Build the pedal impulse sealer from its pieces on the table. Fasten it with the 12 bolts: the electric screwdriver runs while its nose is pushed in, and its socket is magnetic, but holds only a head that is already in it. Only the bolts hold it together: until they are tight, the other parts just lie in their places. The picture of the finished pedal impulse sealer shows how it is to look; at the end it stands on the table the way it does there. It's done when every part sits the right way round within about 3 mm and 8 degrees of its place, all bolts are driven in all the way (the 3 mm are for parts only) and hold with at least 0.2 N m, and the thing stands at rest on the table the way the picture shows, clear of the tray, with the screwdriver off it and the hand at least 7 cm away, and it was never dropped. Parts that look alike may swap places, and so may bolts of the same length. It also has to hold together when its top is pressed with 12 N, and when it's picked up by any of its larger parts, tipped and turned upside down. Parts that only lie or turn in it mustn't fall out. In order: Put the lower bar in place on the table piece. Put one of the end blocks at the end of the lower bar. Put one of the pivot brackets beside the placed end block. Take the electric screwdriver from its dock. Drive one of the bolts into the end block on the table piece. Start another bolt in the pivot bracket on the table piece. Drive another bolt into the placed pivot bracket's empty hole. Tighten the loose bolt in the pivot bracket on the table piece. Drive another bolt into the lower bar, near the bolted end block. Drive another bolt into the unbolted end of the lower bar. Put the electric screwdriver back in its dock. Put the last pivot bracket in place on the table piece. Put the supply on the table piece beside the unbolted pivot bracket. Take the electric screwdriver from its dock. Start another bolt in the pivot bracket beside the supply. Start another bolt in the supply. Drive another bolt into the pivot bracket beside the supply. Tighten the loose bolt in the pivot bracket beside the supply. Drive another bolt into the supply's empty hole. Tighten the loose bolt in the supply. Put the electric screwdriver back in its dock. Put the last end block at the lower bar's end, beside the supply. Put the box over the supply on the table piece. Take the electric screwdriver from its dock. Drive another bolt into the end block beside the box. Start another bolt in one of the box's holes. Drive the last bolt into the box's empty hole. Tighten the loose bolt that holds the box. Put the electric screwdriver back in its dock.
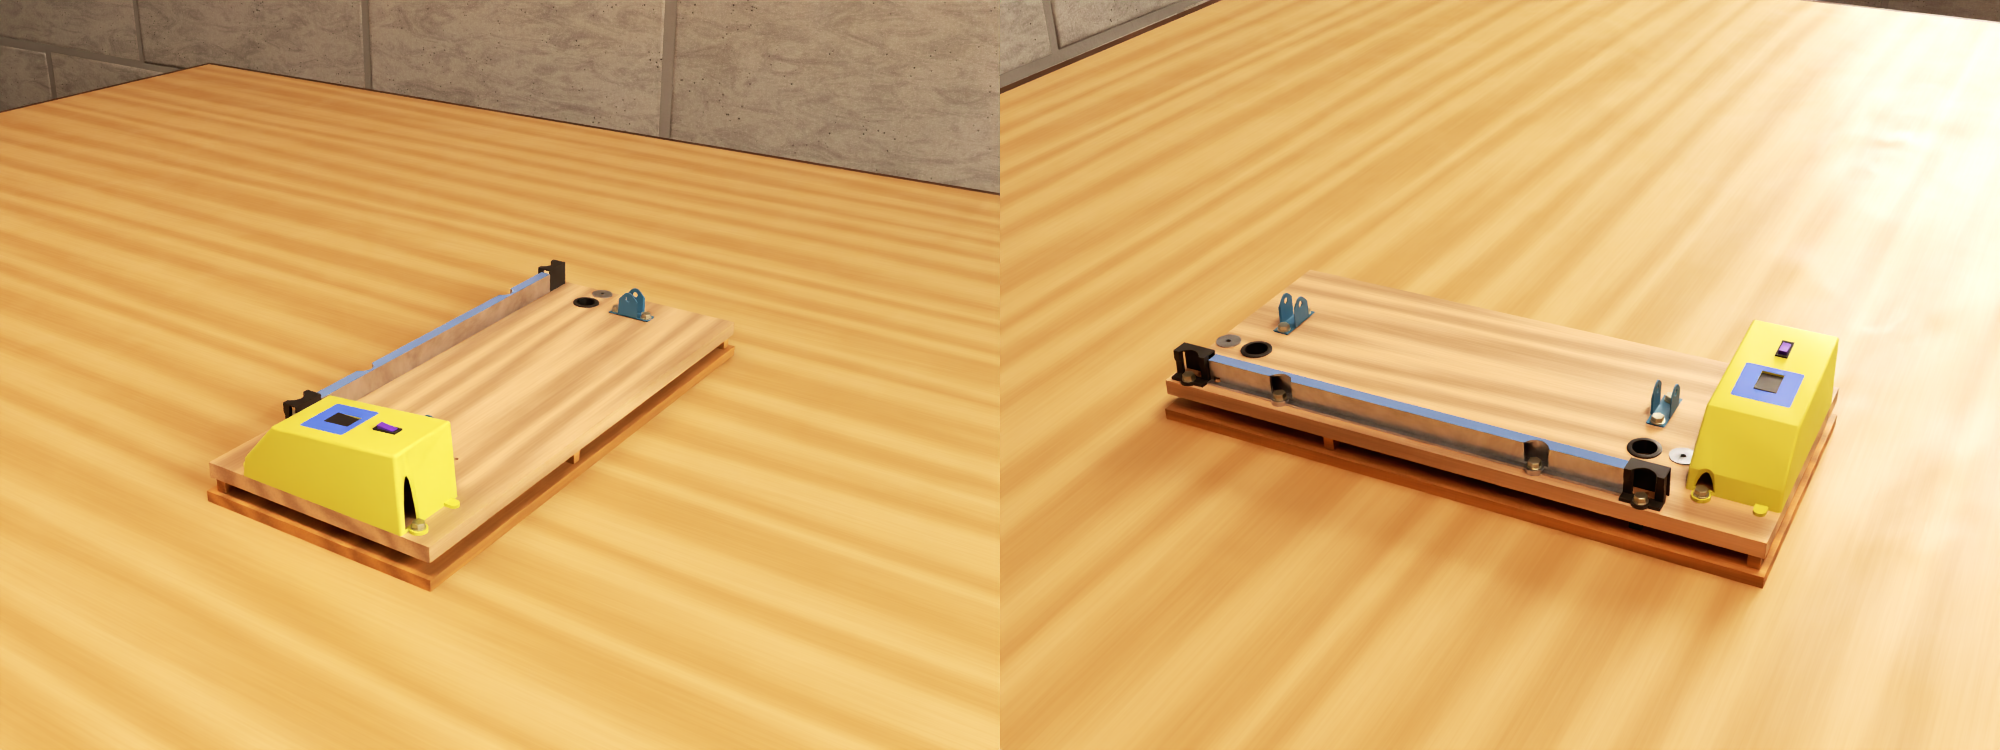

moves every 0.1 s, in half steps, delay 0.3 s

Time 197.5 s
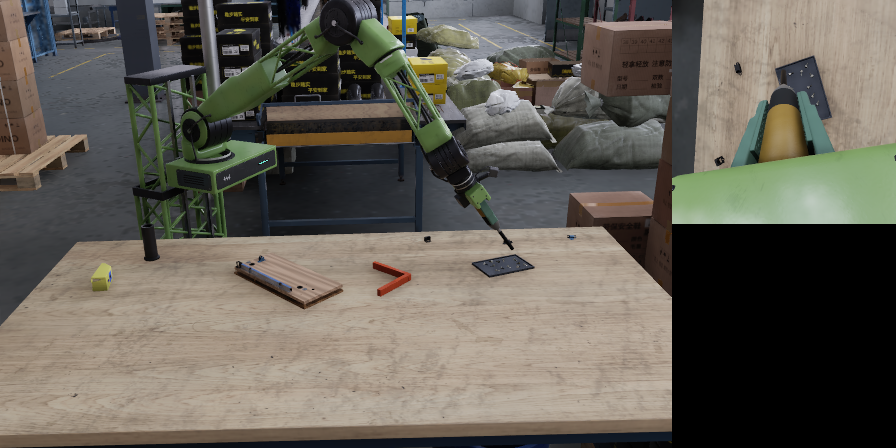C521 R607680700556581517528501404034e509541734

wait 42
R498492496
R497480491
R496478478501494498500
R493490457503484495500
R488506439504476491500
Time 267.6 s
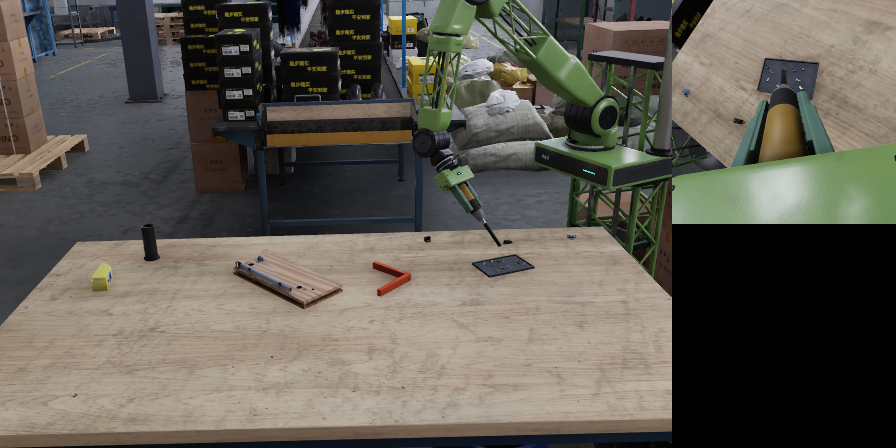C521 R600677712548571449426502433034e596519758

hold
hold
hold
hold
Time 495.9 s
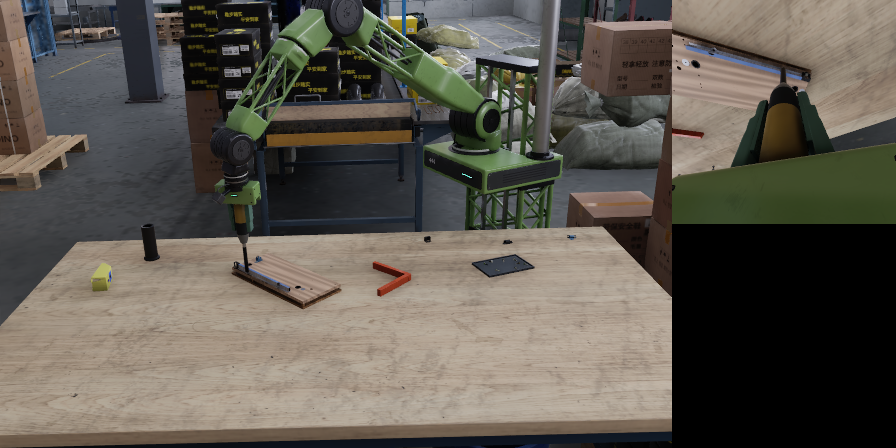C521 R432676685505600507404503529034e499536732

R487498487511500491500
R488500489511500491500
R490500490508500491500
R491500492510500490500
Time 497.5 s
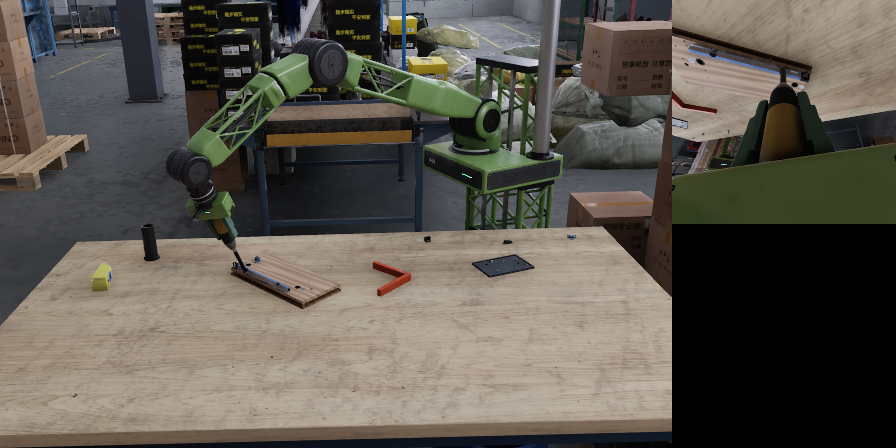C521 R424677678530590531407519532034e488568720

R509474504497498501500
R524474511494494498500
R545482523485488497500
R555492530479482495500
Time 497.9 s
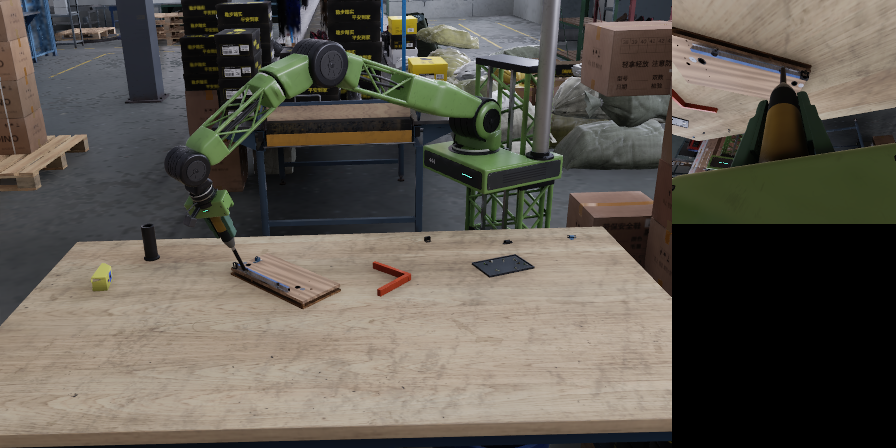C521 R424674678529591530407519532034e489564721

R551496528476478496500
R547500523475478495500
R547502523473478494500
R547502523473478494500
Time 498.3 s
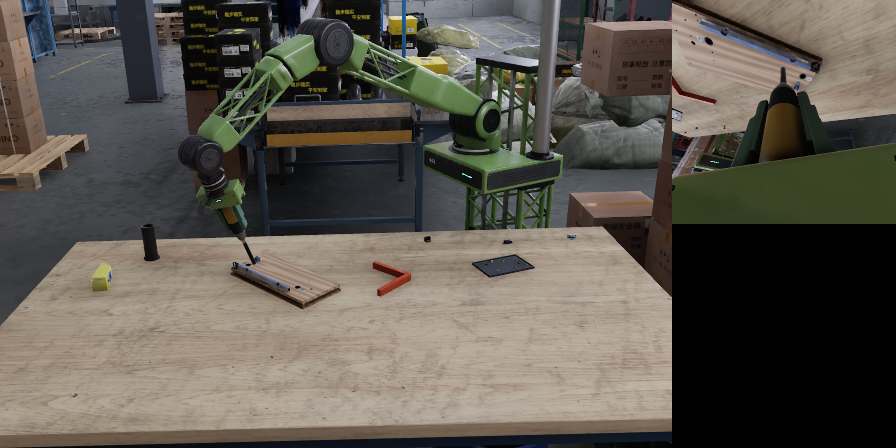C521 R434671683528593522405524519034e494547727

R547502520475476495500
R547500520473476496500
R549500521473478494500
R547500523473478494500
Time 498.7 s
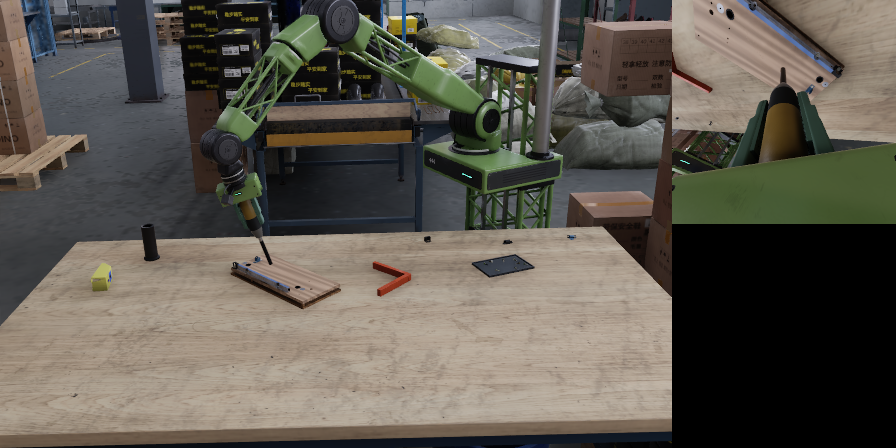C521 R444673688530595508405530496034e498536734

R546504524473476494500
R546502524475476495500
R547502523475478495500
R549502524473476494500
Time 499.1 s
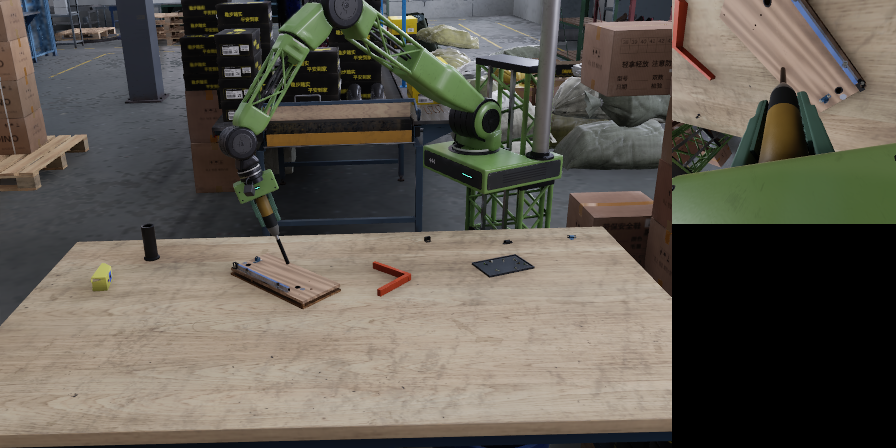C521 R455674692533594494409530473034e500528741

R546500524473476494500
R547500523473478494500
R549502524473476494500
R546504524473476494500
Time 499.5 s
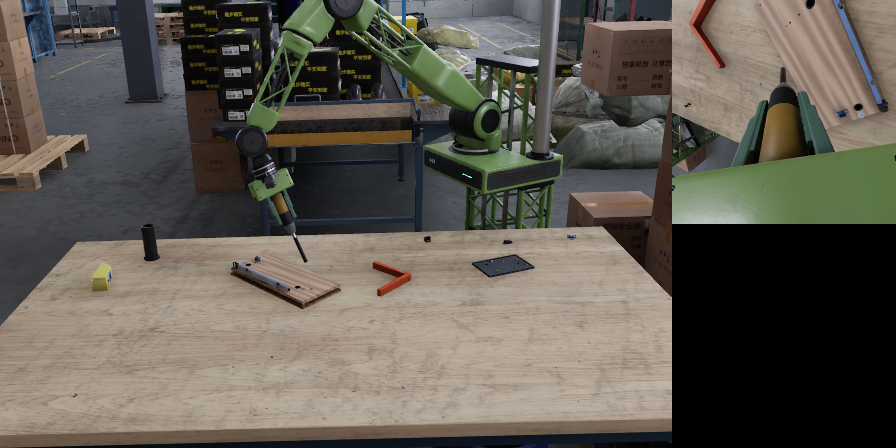C521 R467675698540590480418525449034e500524746

R544502525475476495500
R544502525476476493500
R543500522476478493500
R543502522477480494500
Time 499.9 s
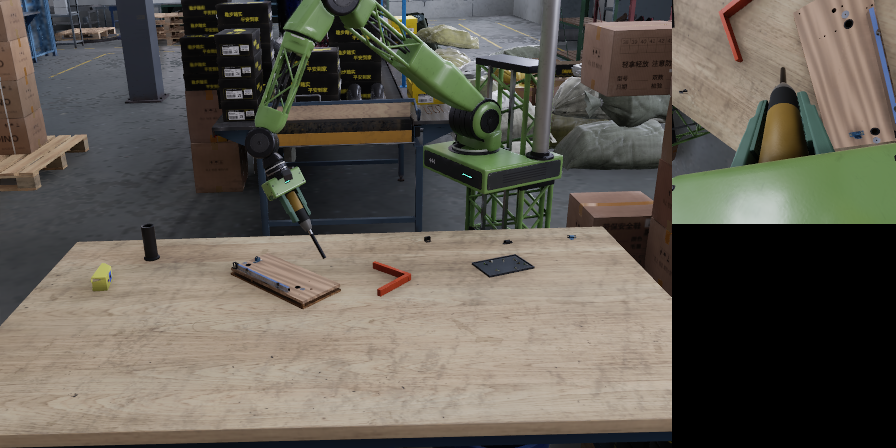C521 R476676702547584471428517433034e498522751

R546502524482484495500
R543502522486488495500
R535502519489490498500
R524502514494494498500
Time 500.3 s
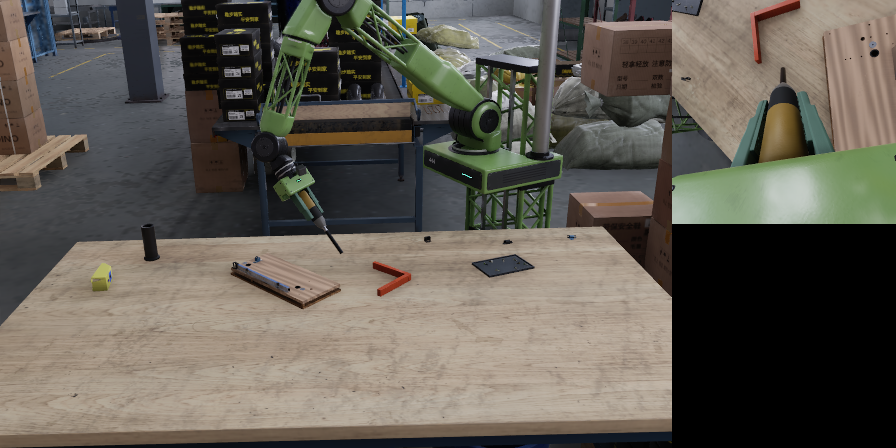C521 R486676707555576465441506420034e496523754

R510500507
hold
hold
hold
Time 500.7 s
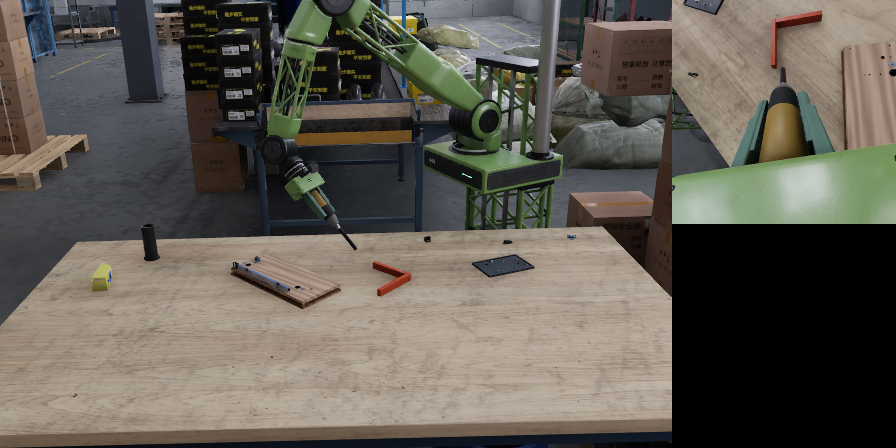C521 R493677711559572463445502416034e496523755

hold
B499501500
B495503500
B487506500
B478510500
B470515500
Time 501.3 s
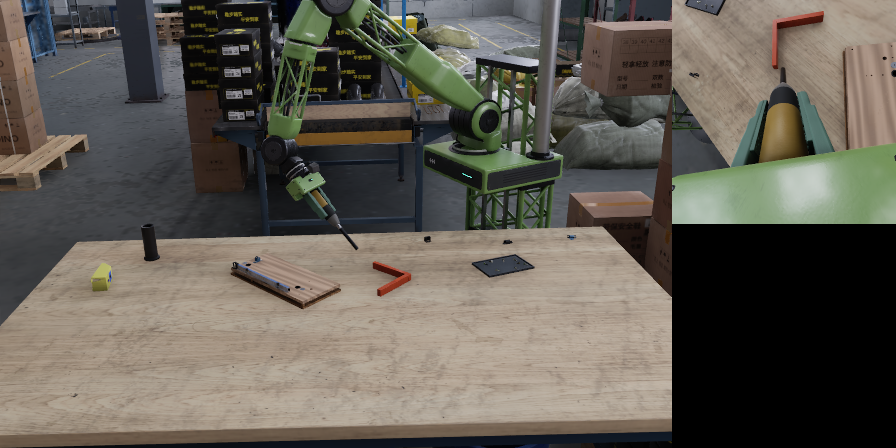C521 R494677711559572464445502416034e496523755

B464518500
B457521500
B452524500
B447526500
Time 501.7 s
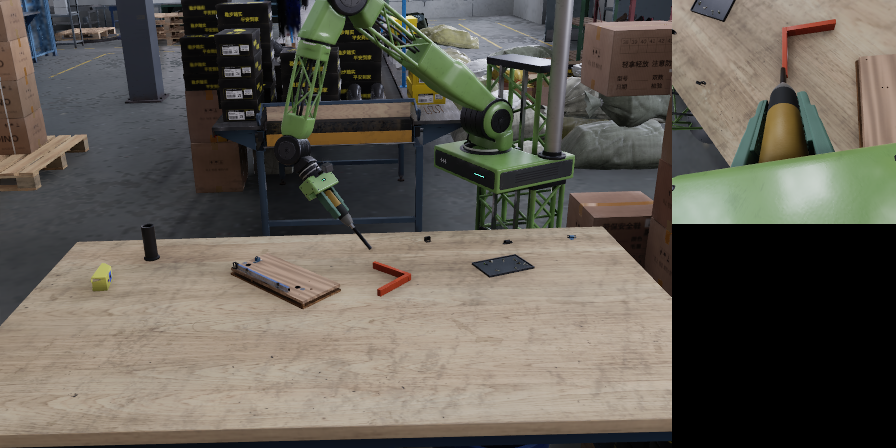C521 R510677710559572464445502416034e510523755

B443527500
B440529499
B439530499
B439530500
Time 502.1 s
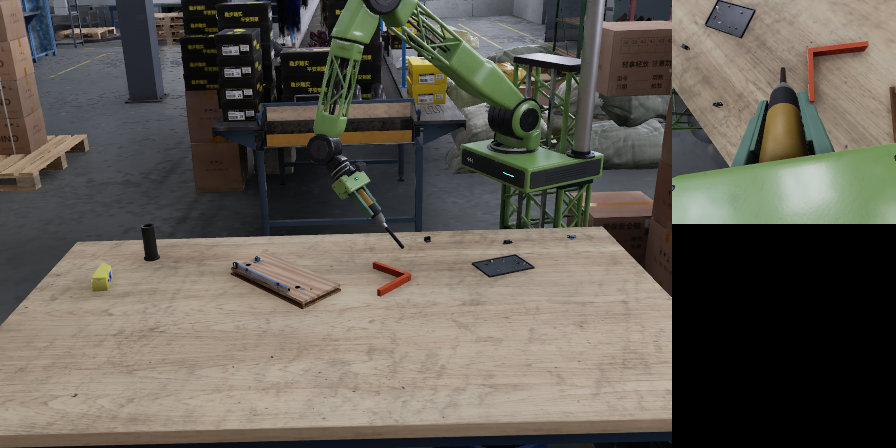C521 R533677710559572464445502416034e536523755

B440529500
B442528500
B444527500
B448525500
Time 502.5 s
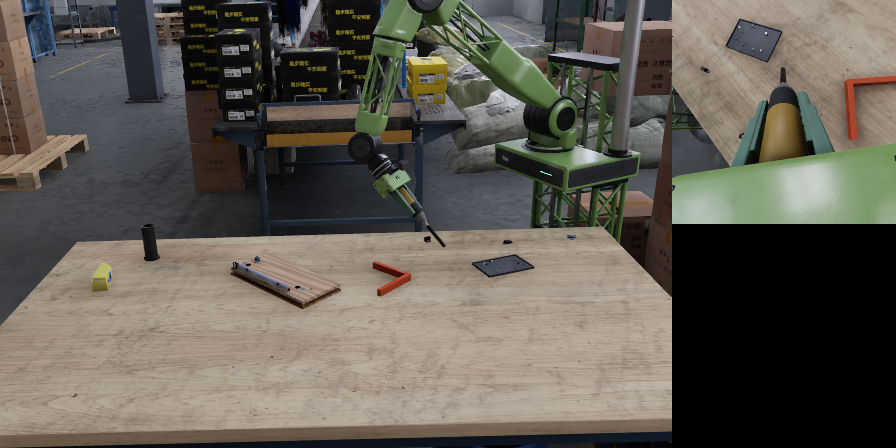C521 R567677710558572464445502416034e566523755

B453523500
B459520500
B466517500
B473513500
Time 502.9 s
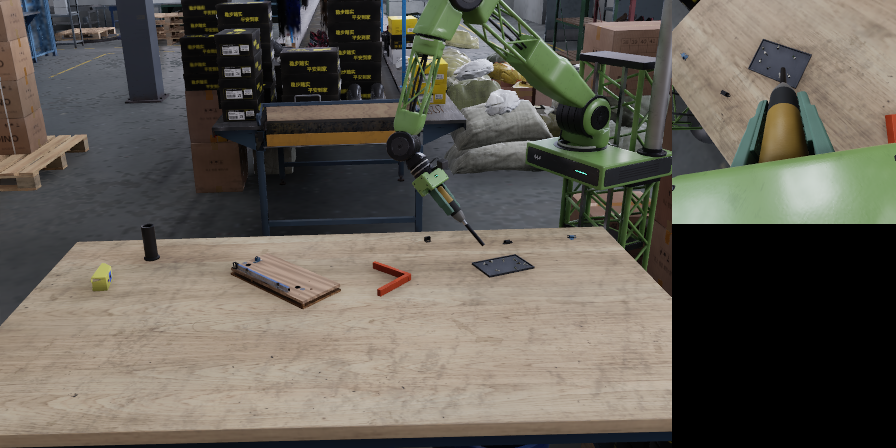C521 R589677710558572463445502416034e592523754

B481509500
B489506500
hold
hold
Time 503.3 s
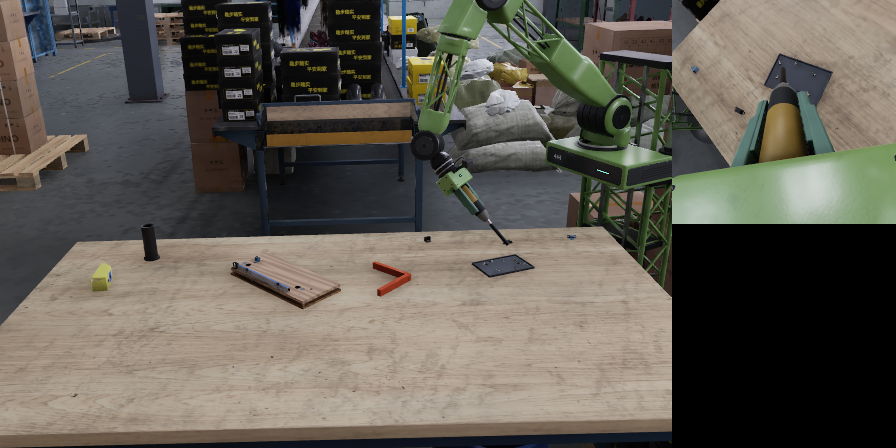C521 R603677710558572463445502416034e606523754

hold
hold
hold
hold
